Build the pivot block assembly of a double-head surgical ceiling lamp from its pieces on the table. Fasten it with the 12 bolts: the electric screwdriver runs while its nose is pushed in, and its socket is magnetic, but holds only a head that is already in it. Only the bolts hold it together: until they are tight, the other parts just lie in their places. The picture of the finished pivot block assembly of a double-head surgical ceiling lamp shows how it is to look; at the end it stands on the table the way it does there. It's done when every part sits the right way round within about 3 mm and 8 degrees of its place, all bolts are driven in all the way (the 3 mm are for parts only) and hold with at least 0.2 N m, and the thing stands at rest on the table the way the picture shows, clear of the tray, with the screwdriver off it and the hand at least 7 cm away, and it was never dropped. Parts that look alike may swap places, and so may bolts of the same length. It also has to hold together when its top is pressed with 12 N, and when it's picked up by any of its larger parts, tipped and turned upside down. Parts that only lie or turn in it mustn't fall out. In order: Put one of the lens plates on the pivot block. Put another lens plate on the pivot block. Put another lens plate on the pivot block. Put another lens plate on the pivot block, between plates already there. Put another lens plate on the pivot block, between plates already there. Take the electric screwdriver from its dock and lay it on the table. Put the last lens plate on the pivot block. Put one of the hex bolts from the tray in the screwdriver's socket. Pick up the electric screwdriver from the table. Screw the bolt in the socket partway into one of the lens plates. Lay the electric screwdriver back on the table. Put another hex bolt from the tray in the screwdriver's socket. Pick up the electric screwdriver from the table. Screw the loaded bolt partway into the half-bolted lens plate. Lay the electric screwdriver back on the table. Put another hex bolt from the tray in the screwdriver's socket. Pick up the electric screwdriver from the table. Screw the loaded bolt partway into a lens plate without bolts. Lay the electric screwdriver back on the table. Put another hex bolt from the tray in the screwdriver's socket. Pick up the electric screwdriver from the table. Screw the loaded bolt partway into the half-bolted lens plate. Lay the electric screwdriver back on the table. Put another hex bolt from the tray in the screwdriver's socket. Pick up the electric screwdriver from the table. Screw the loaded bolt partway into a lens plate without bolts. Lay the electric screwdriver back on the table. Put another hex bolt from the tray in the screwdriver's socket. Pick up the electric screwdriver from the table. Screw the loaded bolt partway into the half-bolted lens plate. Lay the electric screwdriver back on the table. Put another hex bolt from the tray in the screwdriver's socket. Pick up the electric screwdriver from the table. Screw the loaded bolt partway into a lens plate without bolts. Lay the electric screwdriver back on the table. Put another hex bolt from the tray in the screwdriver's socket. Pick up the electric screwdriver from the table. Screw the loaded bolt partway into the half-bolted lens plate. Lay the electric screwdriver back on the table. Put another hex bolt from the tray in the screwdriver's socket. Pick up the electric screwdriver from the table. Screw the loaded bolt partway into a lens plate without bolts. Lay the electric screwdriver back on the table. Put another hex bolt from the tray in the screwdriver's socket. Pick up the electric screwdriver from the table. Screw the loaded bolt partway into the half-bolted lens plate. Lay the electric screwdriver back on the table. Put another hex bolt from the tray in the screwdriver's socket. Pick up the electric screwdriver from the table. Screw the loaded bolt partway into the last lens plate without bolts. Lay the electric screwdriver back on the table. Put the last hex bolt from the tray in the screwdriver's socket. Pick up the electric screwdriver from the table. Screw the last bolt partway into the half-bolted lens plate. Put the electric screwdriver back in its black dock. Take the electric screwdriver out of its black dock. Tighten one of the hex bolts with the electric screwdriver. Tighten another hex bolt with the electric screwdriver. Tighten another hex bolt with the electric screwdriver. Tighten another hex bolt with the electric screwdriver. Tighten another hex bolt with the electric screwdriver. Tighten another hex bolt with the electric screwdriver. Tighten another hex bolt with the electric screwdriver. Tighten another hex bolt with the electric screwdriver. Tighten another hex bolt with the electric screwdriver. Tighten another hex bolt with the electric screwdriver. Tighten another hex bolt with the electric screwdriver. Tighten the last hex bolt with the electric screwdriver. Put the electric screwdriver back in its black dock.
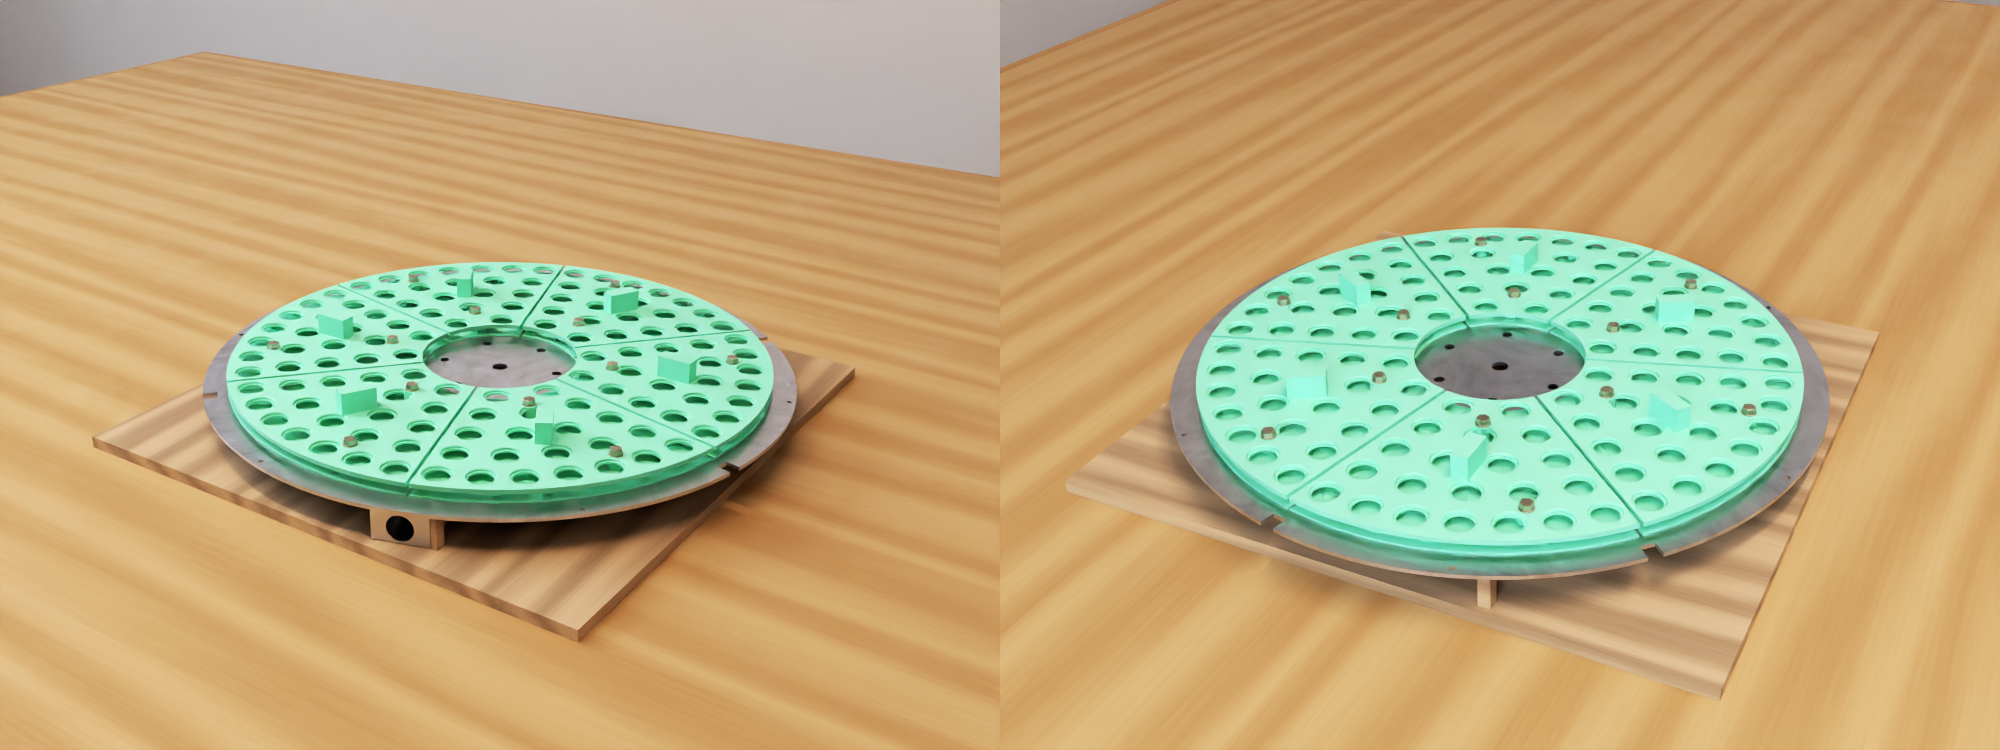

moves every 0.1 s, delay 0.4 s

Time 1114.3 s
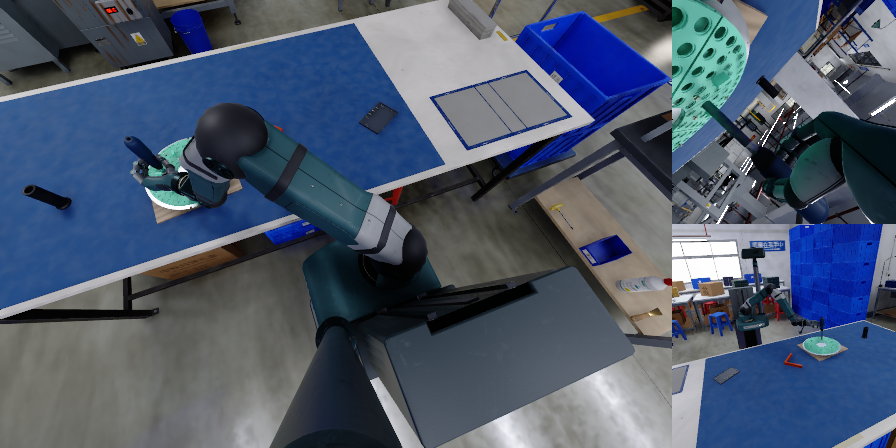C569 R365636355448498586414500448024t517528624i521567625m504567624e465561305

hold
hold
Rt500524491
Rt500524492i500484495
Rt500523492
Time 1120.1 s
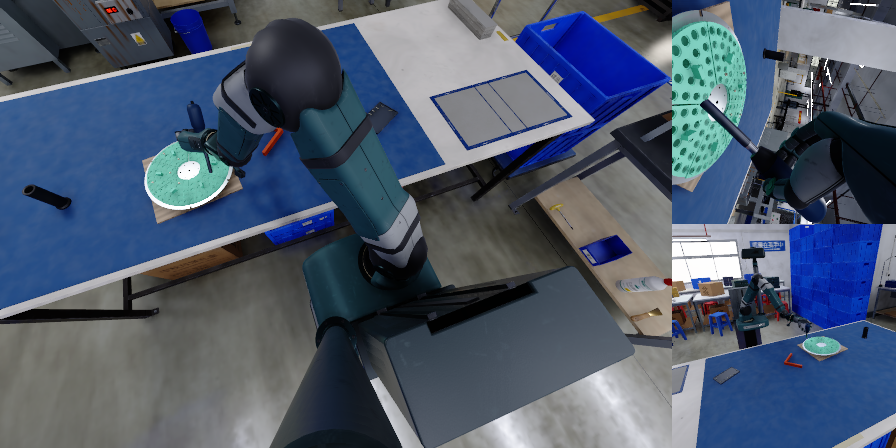C569 R401632375475553581403481483024t516528624i521567625m505567625e489540306

R536506513481515502500t502524491
R537505512482516502500
R536504512482517502500
R536504511482517502500
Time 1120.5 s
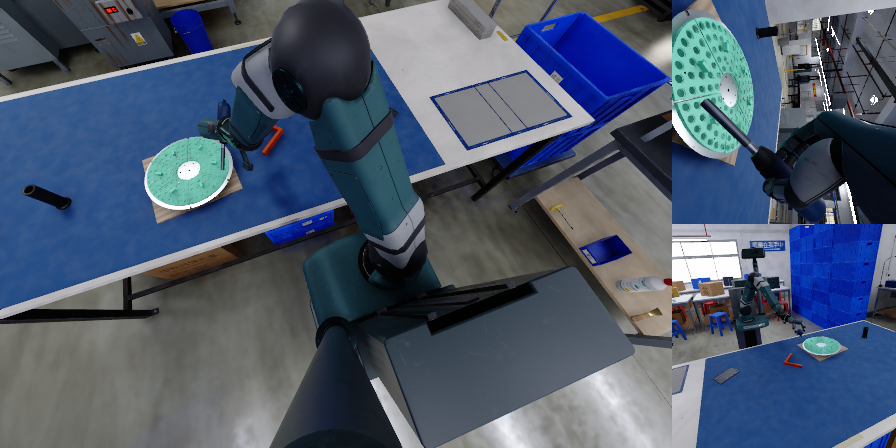C569 R415635381488574567403478507024t516528624i521567625m505567625e496537307

R537505511483518502500t502525491i499483494
R539506510484518503500t502526491
R540507509485519503500
R542507507486518502500
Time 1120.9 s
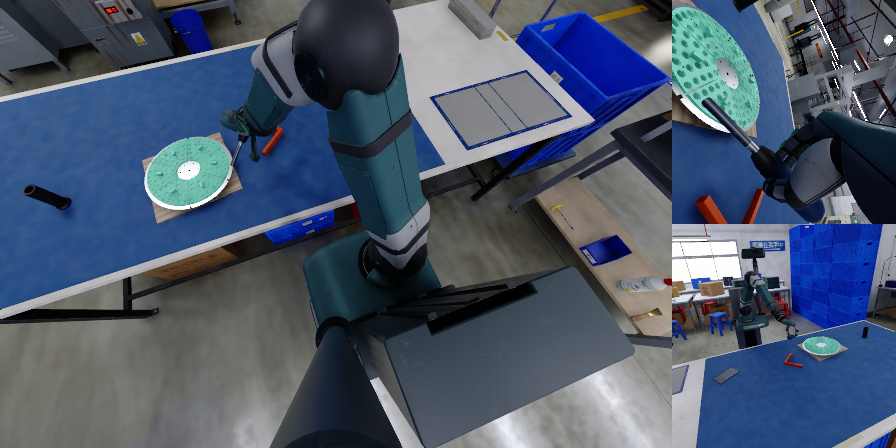C569 R430638385499589546409480536024t517528624i521567625m505567625e502534307

R543507506488518502500t502525491
R545508504489517502500
R546510504491517502500i499484495
R542512503493515501500t502524492
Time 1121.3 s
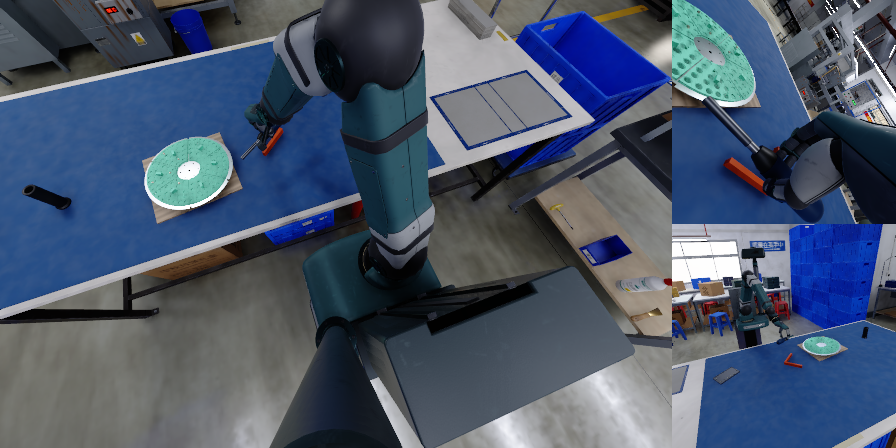C569 R446641387504597524423488563024t516528624i521567625m505567625e507533308

R536517501494512501500
R525522500496508500500
R515525500498505500500t501524492m500493498
R508522500
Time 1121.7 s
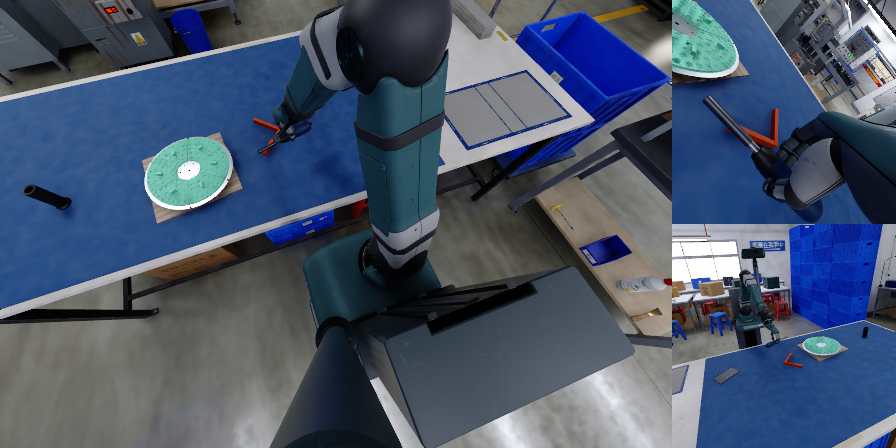C569 R464646387504600508442496581024t516528624i521567625m505567625e512532308

R504517500i500485495
R502509501t502523492
hold
Rt503522492
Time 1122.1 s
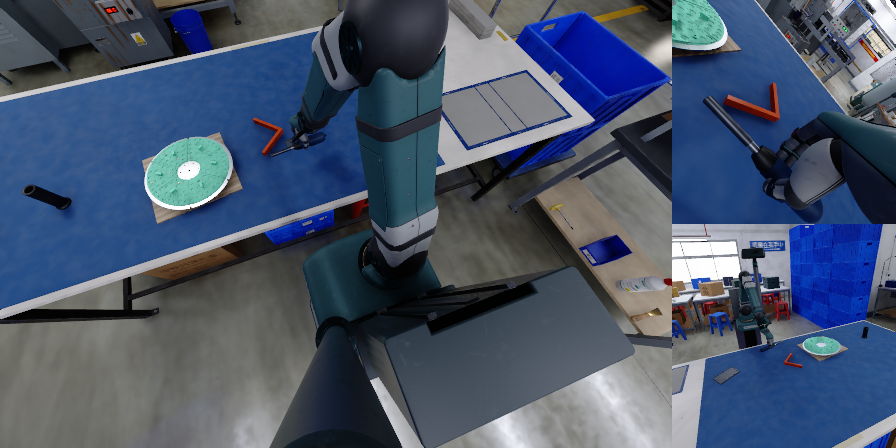C569 R472655386504600502451500587024t516528624i521567625m505567625e513533312

hold
R501499500
hold
Rt502523492m500492497
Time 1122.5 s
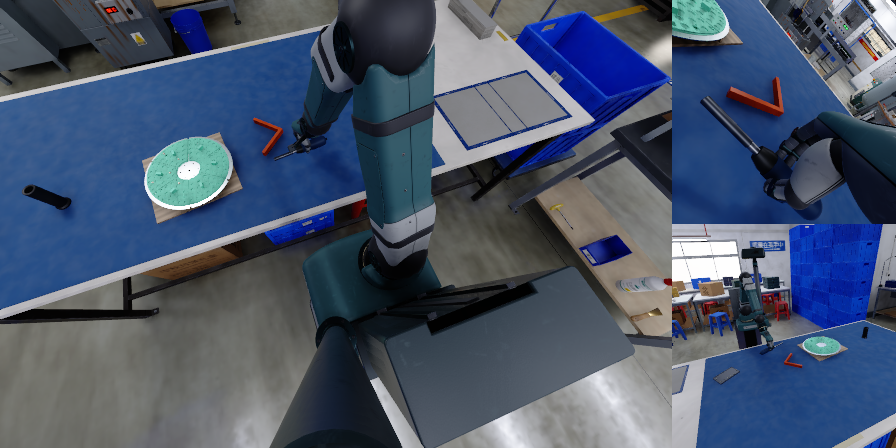C569 R473659387504600502451500587024t515528624i522567625m505568625e512535315

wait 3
R500502500t503523492
R501508500500501501500
R501512500499502501500
R501511499
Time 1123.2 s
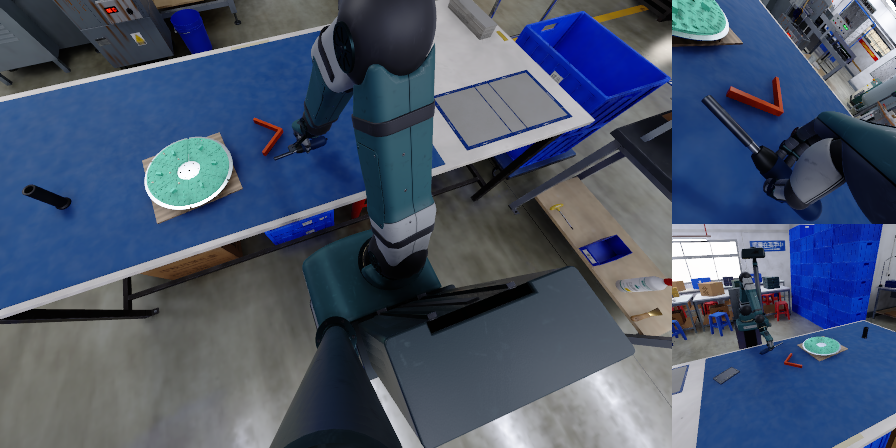C569 R473659387504600502451500587024t516528624i522567625m505568625e512535315

R501508499
R500506500
R500506500
R501506500
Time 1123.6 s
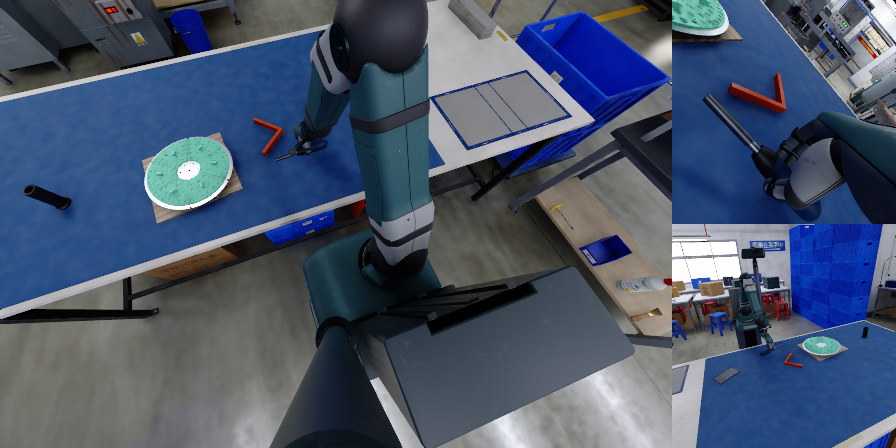C569 R473663387503600501452501588024t516528624i522567625m505568625e511536317

R501506500
R501505500
R501505500
R501505500
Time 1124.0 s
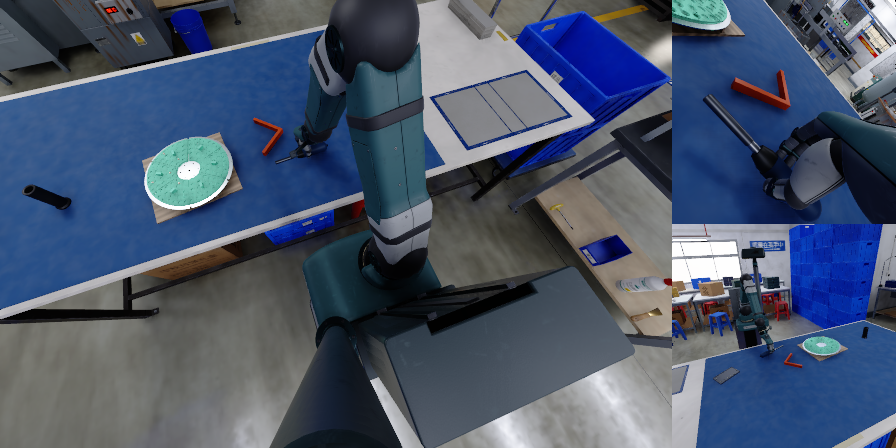C569 R473666386503600501452501588024t516528624i522567625m505568625e510538320

R500506500
R500506500
R500505500t502524492
Ri499484495
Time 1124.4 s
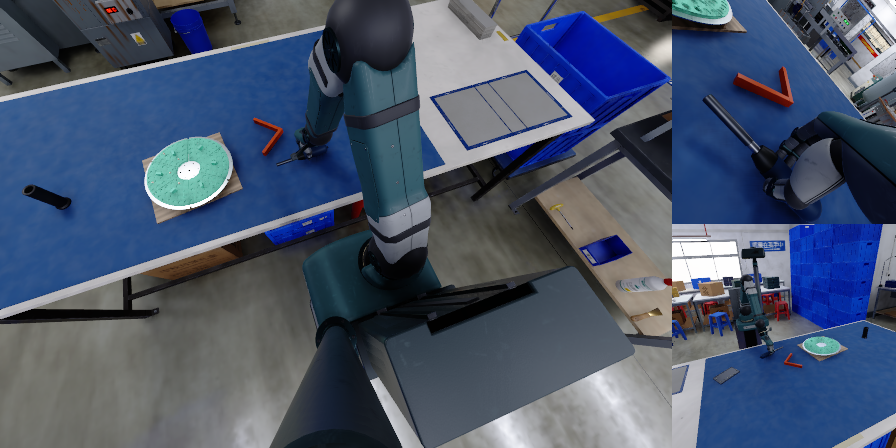C569 R473668386503600501452501588024t516528624i522567625m505567625e509539322

Rt502525491
hold
hold
hold
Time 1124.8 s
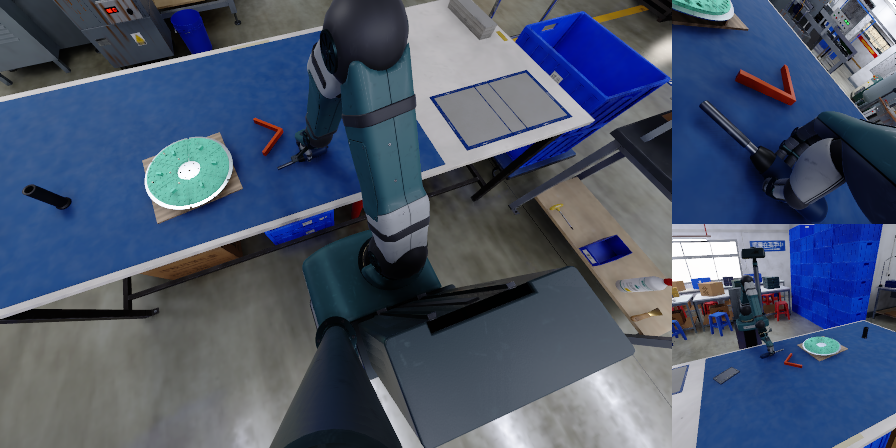C569 R473670387503600501452500588024t517528624i522567625m505567625e508541324

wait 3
R501502500t501519494i499488496m500494498
Rt500507498i499496499m500498499
Rt500499500i500501500m500501500
Rt500497500i500503500m500503500
Rt500495500i500505500m500505500
Rt498492500i500508500m500509500
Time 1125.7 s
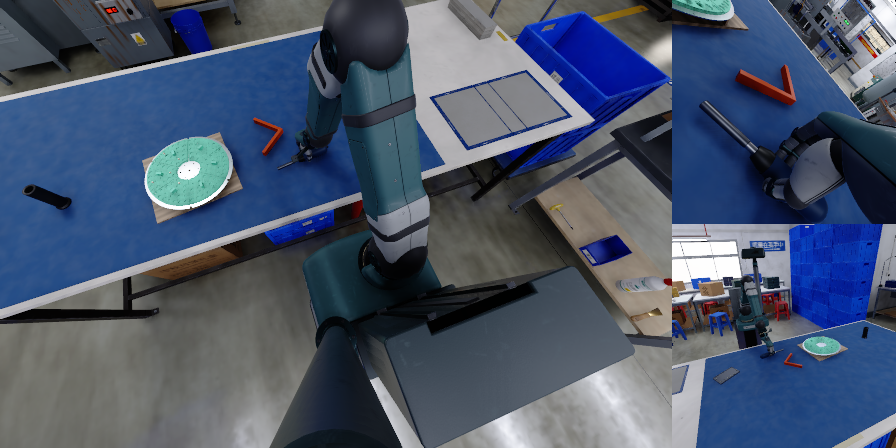C569 R473670387503600501452500588024t517528624i522567625m505567625e508541324

Ri500506500m499506500
Ri500503500
Rt499494500i500505500m499505500
Rt499493500i499507500m500507500
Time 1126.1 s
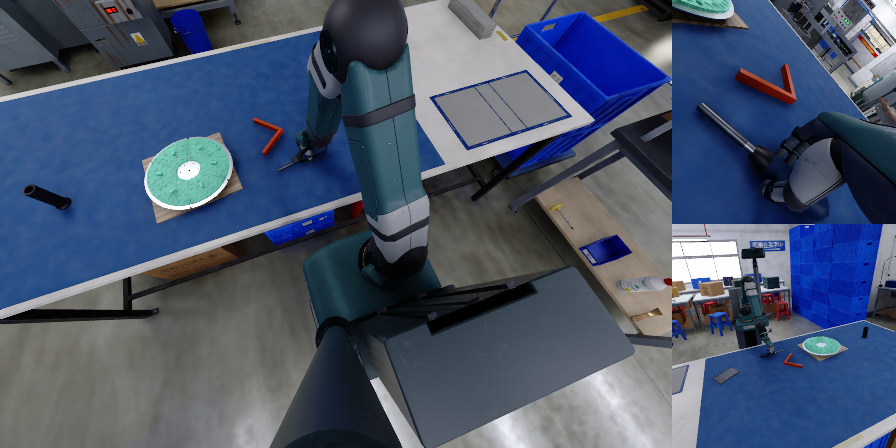C569 R473671386503600501452501588032t517524624i522571625m505571624e508541324

hold
hold
Ri500501500
hold
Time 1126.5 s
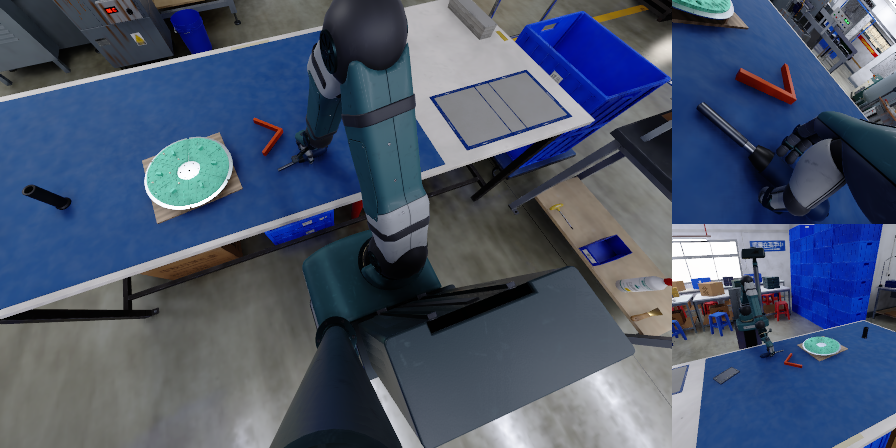C569 R473671386503600501452501588046t516516624i522577625m504578625e508541324

Rt500498500i500502500m500502500
R500497500
R499493500
R499486500
R500481500
R500477500
